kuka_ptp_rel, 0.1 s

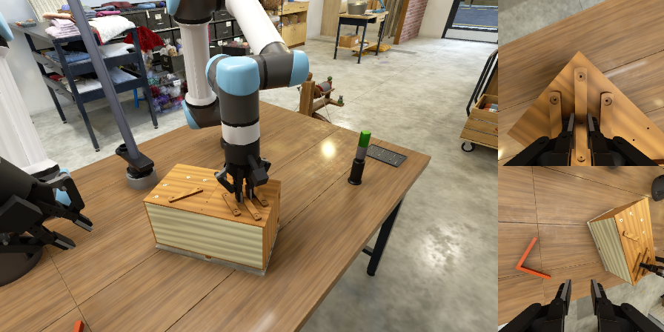R joints -16 -20 116 89 67 -17, 430 -287 290, 0 41 -91, 0 91 41, 29. L joints 28 12 100 112 91 -173, 486 44 195, 0 1 -100, -35 -94 -1, 15. Camera 854 -306 619, -58 58 -57, 72 70 -3

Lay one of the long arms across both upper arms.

L: GRIP(0.0)
